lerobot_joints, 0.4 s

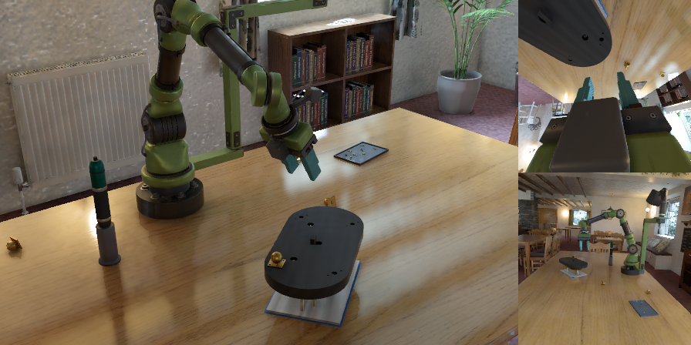R joints 7 20 9 94 1 89 43, 401 103 213, -10 48 -87, -97 -22 -1, 45. Camera 1268 -612 718, -74 52 -42, 58 81 -2
{"j1.pos": 7.4, "j2.pos": 19.5, "j3.pos": 8.7, "j4.pos": 93.9, "j5.pos": 1.5, "j6.pos": 89.2, "j7.pos": 42.7, "grip.pos": 48}

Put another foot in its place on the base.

{"j1.pos": -6.0, "j2.pos": 16.1, "j3.pos": 12.9, "j4.pos": 97.7, "j5.pos": -14.5, "j6.pos": 82.8, "j7.pos": 47.3, "grip.pos": 48}
